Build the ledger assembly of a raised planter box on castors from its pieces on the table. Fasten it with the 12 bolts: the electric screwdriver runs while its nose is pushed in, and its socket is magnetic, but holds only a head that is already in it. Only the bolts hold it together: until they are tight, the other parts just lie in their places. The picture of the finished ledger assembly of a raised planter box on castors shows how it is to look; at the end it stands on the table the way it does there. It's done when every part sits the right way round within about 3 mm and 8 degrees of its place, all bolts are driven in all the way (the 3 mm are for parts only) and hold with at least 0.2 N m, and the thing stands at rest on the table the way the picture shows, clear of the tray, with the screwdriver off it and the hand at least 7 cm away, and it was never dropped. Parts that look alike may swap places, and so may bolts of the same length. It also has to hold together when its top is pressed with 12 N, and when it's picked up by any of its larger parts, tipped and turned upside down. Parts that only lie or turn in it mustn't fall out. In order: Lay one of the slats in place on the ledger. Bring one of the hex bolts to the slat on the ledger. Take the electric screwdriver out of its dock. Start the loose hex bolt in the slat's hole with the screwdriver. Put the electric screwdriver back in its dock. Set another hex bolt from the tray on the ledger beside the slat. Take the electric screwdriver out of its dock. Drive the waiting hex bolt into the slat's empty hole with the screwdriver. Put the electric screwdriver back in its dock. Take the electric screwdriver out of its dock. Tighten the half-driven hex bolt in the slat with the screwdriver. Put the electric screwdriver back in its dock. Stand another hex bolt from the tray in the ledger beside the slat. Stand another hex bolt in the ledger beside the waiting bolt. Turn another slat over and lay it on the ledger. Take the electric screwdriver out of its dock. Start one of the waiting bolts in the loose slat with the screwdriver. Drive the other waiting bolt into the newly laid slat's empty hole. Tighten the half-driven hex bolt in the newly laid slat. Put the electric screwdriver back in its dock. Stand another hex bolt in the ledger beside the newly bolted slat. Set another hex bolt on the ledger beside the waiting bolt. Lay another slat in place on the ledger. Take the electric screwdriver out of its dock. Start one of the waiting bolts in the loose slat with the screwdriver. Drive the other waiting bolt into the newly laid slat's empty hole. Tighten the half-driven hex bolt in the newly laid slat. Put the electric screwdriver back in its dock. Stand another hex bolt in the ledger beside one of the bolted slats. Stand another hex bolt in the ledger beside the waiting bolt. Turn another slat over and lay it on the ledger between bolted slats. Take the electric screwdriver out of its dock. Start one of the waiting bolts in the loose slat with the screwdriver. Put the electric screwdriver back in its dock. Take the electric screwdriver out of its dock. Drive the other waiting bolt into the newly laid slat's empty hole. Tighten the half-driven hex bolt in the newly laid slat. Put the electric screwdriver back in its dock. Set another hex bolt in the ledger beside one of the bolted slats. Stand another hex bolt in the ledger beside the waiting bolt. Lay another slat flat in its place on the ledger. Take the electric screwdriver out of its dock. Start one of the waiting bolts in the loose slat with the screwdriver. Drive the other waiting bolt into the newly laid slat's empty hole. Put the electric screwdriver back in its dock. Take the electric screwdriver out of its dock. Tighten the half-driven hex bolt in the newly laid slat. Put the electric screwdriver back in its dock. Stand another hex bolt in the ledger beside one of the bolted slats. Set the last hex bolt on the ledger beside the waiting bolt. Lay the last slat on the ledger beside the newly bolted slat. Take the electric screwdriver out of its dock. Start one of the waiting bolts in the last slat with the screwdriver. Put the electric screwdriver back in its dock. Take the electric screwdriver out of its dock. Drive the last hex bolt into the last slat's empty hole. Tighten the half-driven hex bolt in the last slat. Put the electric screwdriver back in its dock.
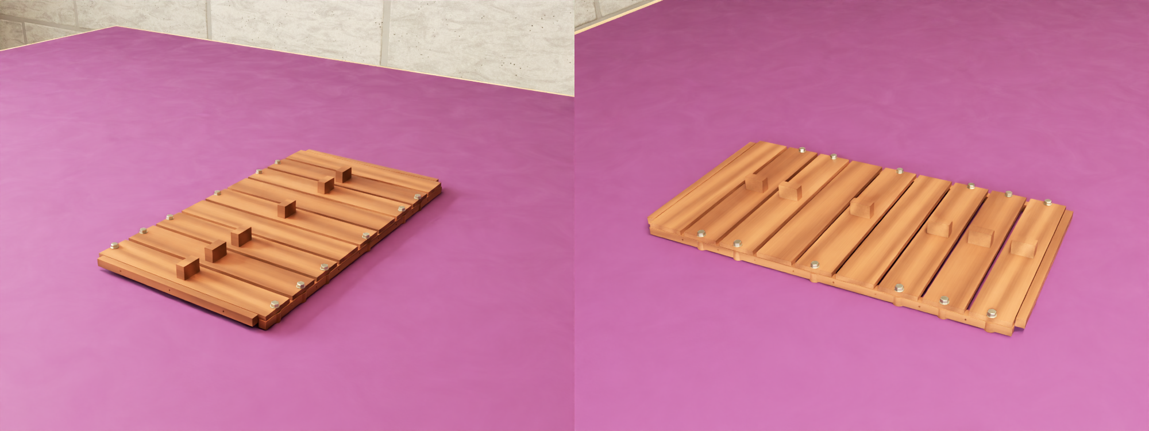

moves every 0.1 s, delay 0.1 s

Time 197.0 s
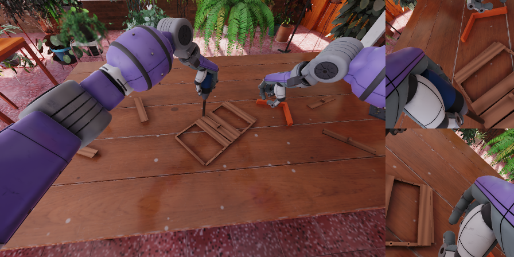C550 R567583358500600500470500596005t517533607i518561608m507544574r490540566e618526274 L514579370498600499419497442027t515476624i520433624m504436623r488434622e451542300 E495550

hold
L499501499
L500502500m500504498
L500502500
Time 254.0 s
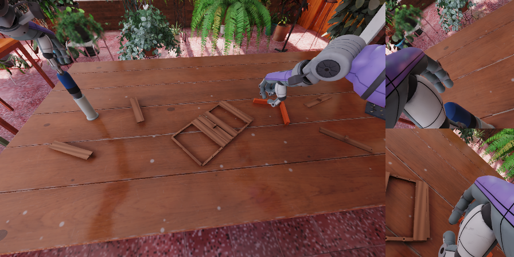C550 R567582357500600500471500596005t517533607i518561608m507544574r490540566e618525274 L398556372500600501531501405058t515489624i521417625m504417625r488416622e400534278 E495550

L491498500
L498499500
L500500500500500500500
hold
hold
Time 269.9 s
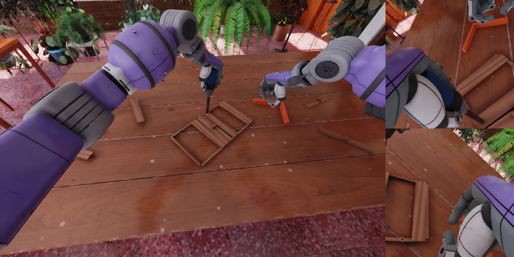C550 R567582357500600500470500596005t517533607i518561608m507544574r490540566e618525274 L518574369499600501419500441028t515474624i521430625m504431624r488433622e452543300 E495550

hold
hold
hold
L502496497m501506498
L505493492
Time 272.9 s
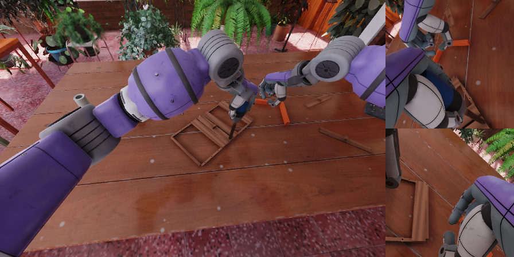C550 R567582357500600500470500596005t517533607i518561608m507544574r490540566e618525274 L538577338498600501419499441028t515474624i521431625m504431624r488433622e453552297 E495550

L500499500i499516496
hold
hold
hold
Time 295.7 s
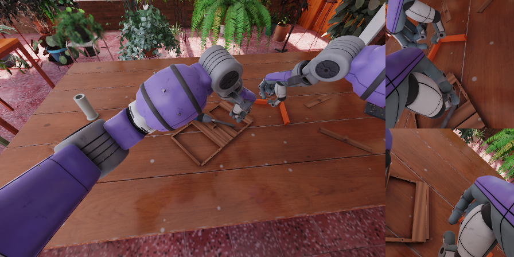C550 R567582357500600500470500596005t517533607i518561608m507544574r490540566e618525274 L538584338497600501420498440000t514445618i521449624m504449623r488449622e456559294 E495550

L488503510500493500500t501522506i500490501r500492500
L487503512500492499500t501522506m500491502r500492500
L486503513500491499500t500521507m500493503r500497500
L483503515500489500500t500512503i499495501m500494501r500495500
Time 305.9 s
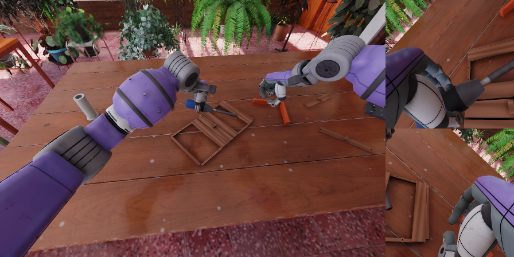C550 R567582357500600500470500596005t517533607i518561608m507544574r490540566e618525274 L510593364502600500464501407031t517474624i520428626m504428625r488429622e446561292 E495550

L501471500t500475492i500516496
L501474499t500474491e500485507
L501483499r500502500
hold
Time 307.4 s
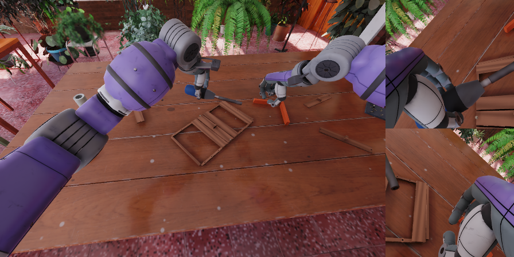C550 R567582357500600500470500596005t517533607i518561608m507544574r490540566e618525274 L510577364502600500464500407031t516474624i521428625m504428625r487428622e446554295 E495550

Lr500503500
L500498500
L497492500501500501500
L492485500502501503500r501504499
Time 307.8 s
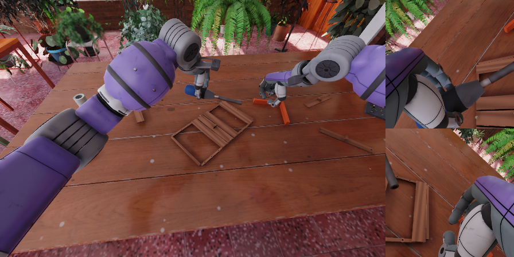C550 R567582357500600500470500596005t517533607i518561608m507544574r490540566e618525274 L510577364502600500464500407031t515474624i521428625m504428625r487428622e446554295 E495550

L479482501504502507500
L466485502507503512500
L456487503509503515500
L455488502509504515500
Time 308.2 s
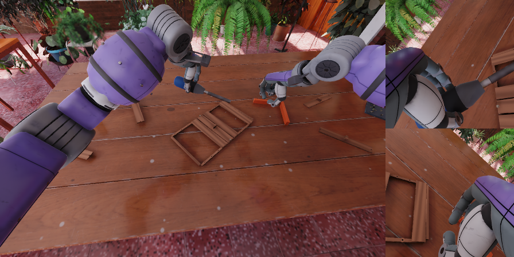C550 R567582357500600500470500596005t517533607i518561608m507544574r490540566e618525274 L499570365489599508461503408031t515474624i521428625m504428625r488428622e441551296 E495550

L455488501508504515500
L455489500509504515500e468491492
L457489501509504515500
L455487502509504515500
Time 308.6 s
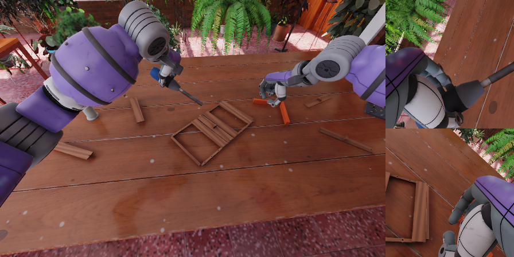C550 R567582357500600500470500596005t517533607i518561608m507544574r490540566e618525274 L478565366468592523455506411031t515474624i521428625m504428625r488428622e428548293 E495550

L456488502508504515500
L455489503509504515500
L453489502509504515500
L454489501509504515500e469492480
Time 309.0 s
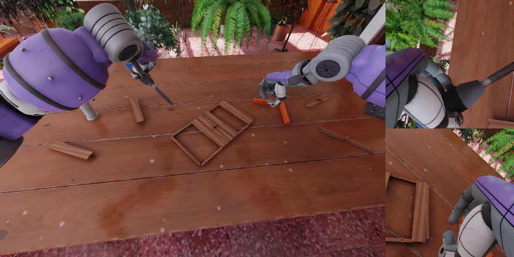C550 R567582357500600500470500596005t517533607i518561608m507544574r490540566e618525274 L461560367452581535449507414031t515474624i521428625m504428625r488428622e415545287 E495550

L453489501509504515500
L453489501509504515500
L455491501509504515500
L455491501509503515500r500503500
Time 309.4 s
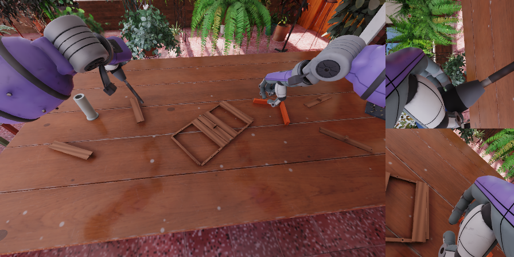C550 R567582357500600500470500596005t517533607i518561608m507544574r490540566e618525274 L440555368439562548442506419031t516474624i521428625m504428625r488428622e402542277 E495550

L454491502509503515500
L453490502509504515500e478492472
L454490502509504515500r500504499
L451489502509504515500
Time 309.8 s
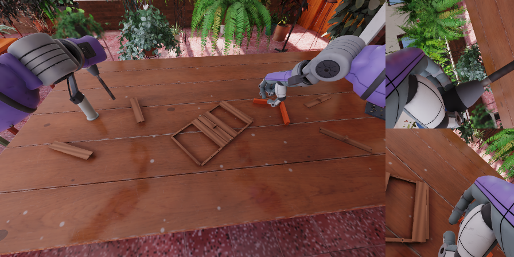C550 R567582357500600500470500596005t517533607i518561608m507544574r490540566e618525274 L420551370430541559437503423031t516474624i521428625m504428625r488428622e392541266 E495550

L453490502509504515500
L455490502509504514500
L464493502507503511500t500473491
L476495501505502508500i500517495
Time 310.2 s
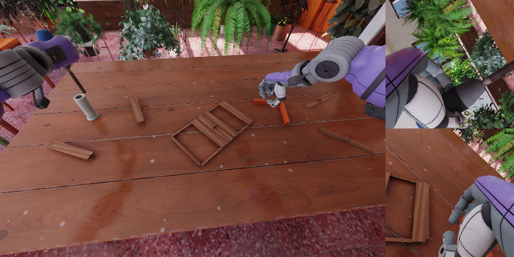C550 R567582357500600500470500596005t517533607i518561608m507544574r490540566e618525274 L400546371427516567432498427031t516474624i521428625m504428625r488429622e386539255 E495550

L488496501503501505500
hold
Li499516496
L500500499
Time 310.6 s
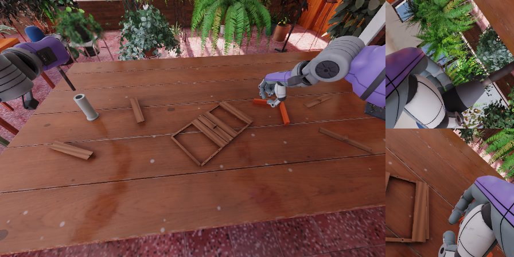C550 R567582357500600500470500596005t517533607i518561608m507544574r490540566e618525274 L393544371428507569431496428031t516474624i522429625m504428625r488429622e384539252 E495550

hold
hold
hold
L500502500
L500508501501500500500t499473491
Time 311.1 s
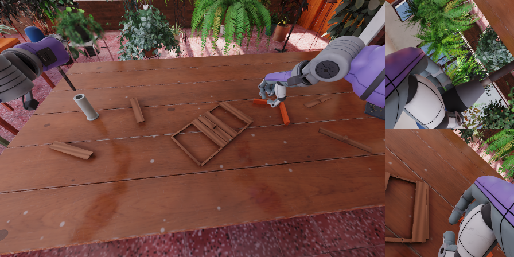C550 R567582357500600500470500596005t517533607i518561608m507544574r490540566e618525274 L393545371428507569431496428031t516474624i521429625m504428625r488429622e384539252 E495550

L501512500
L501513499
L500509499501500501500
hold
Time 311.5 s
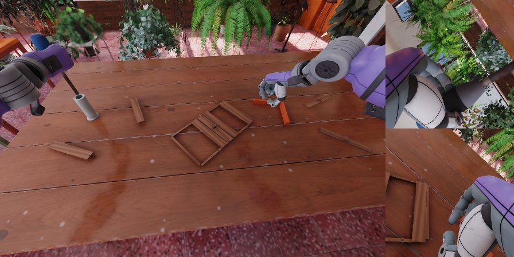C550 R567582357500600500470500596005t517533607i518561608m507544574r490540566e618525274 L393550371428507569431497428031t516474624i521429625m504428625r488429622e385541251 E495550

hold
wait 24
Lr500503500
hold
hold
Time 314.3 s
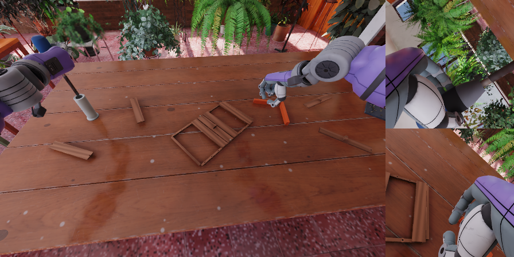C550 R567582357500600500470500596005t517533607i518561608m507544574r490540566e618525274 L393550371428506569431497428031t516474624i521429625m504428625r488429622e385542251 E495550

Lr500504499
hold
hold
Lm501506499
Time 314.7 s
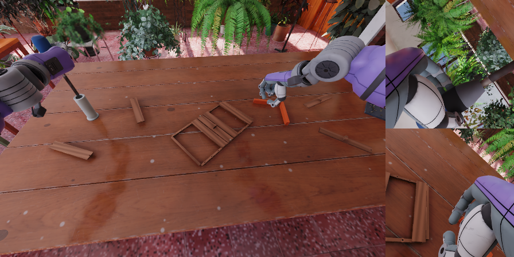C550 R567582357500600500470500596005t517533607i518561608m507544574r490540566e618525274 L393550371428506569431497428031t515474624i521429625m504428625r487429622e385542251 E495550

hold
hold
hold
Lt499474491
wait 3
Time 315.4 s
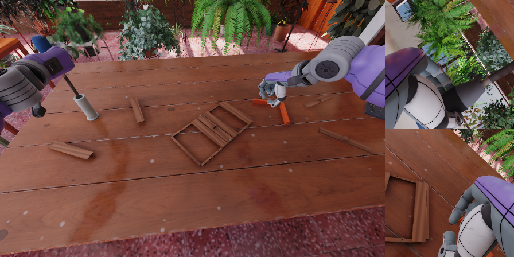C550 R567582357500600500470500596005t517533607i518561608m507544574r490540566e618525274 L393550371428506569431497428031t516474624i521429625m504428625r487428622e385542251 E495550

Lt500473491
hold
hold
hold
hold
Lm500507498
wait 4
L501501500
L502503499
L502505498e499498499
L501505498
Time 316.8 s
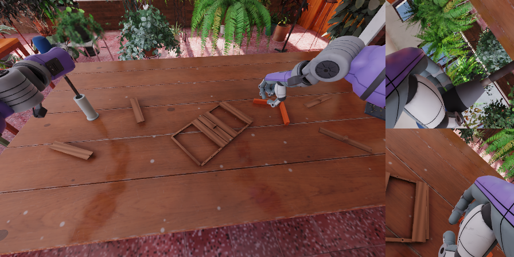C550 R567582357500600500470500596005t517533607i518561608m507544574r490540566e618525274 L393551371428506569431497428031t516474624i521429625m504428625r487429622e385542251 E495550

L500504499
L500504500
L500504500
L500504499
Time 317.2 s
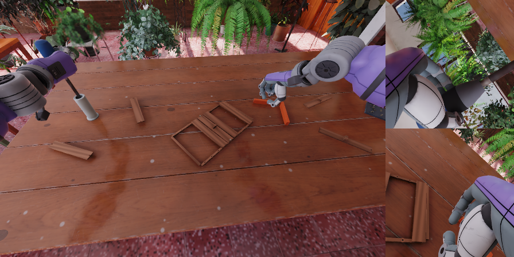C550 R567582357500600500470500596005t517533607i518561608m507544574r490540566e618525274 L394553371428506569431497428031t516474624i521429625m504428625r487428622e385542251 E495550

L500504499
L500504499
L500505500
L500504500
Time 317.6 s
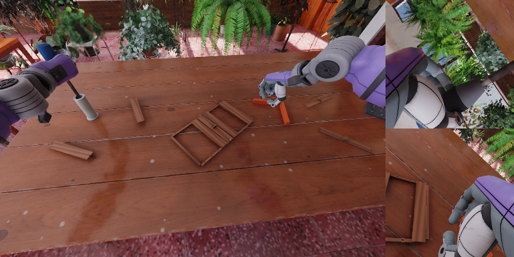C550 R567582357500600500470500596005t517533607i518561608m507544574r490540566e618525274 L394555370428506569431497428031t516474624i521429625m504428625r487429622e385543251 E495550

L500502500
hold
hold
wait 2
L500503500
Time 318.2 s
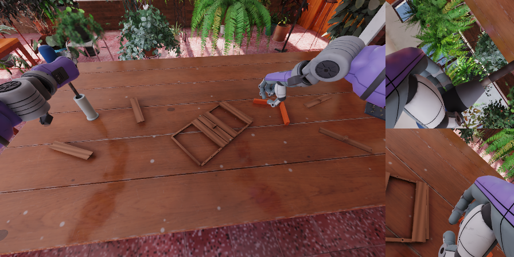C550 R567582357500600500471500596005t517533607i518561608m507544574r490540566e618525274 L393556371428506569431497428031t516474624i521429625m504428625r487429622e385544251 E495550

L500509500
L500515500
L500516500
L500518500
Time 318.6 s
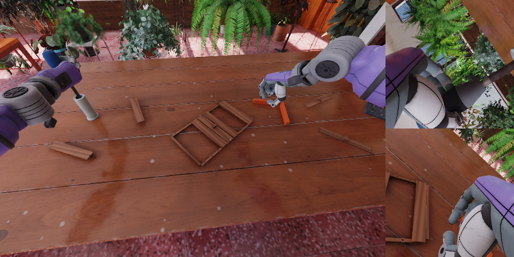C550 R567582357500600500470500596005t517533607i518561608m507544574r490540566e618525274 L393561371428506569431497428031t516474624i521429625m504428625r487429622e386546251 E495550

L501517500
L501517500
L500516500
L500512500
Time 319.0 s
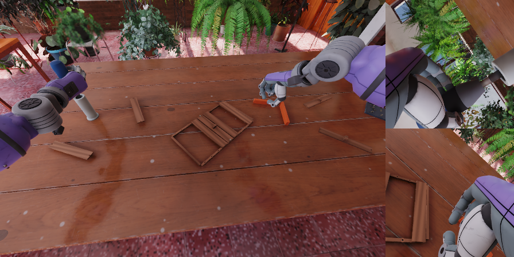C550 R567582357500600500470500596005t517533607i518561608m507544574r490540566e618525274 L394569371428506569431497428031t516474624i521429625m504428625r487429622e387550251 E495550

hold
hold
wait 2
L500500500
L500502500
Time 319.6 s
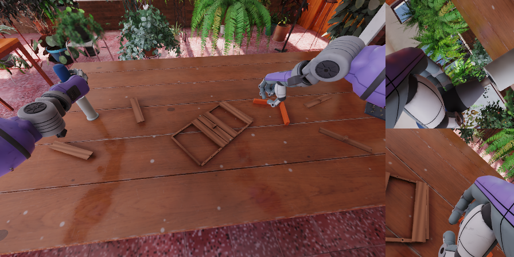C550 R567582357500600500470500596005t517533607i518561608m507544574r490540566e618525274 L394571371428506569431497428031t516474624i521429625m504428625r487429622e388552251 E495550

L501504500m500507498
L501505500
L500505500
L500505500499500500500
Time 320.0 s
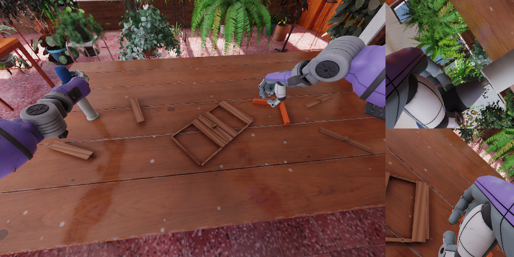C550 R567582357500600500470500596005t517533607i518561608m507544574r490540566e618525274 L394573371428506569431497428031t516474624i521429625m504428625r487429622e389553251 E495550

L500505499
L500504499
L500504500
L501504500
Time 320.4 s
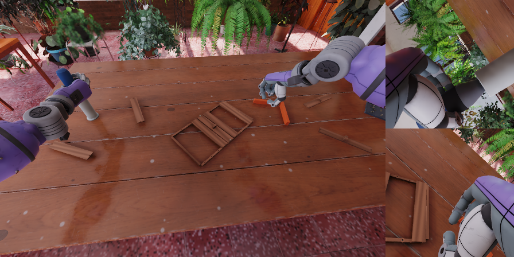C550 R567582357500600500470500596005t517533607i518561608m507544574r490540566e618525274 L394575371428506569431496428031t516474624i521429625m504428625r487429622e389554251 E495550

L501505500
L501505500t500474491
L501505501
L501505501i500515496
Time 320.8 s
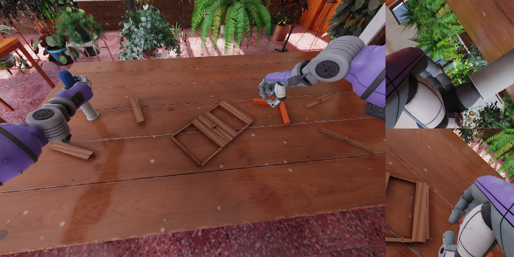C550 R567582357500600500470500596005t517533607i518561608m507544574r490540566e618525274 L394577371428506569431496428031t514475624i521429625m504428625r487428622e390555251 E495550

L500500500m500506498
Lt502473491r501504499
hold
L500499501t502473491
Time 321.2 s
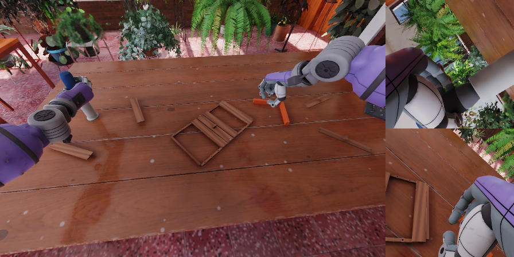C550 R567582357500600500470500596005t517533607i518561608m507544574r490540566e618525274 L394578371428506569431496428031t514475624i521430625m504429625r487428622e390555251 E495550

hold
Lt503473491
Li499514496
L500500501t501487497i500507499m500503500r500502500
Lt499500500i500499500m500499500r500499500
Lt500501500
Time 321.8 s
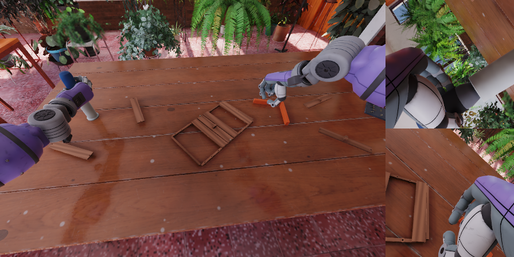C550 R567582357500600500470500596005t517533607i518561608m507544574r490540566e618525274 L394578371428506569431496428033t515476624i522429625m504428625r488428622e390555251 E495550

Lt500499500
Lt500499500r500499500
Lt499500500i500498500m500498500r500498500
Lt500508499i500492500m500492500r500493500
Lt500510499i500491500
Lt501508500i500495500m500496500
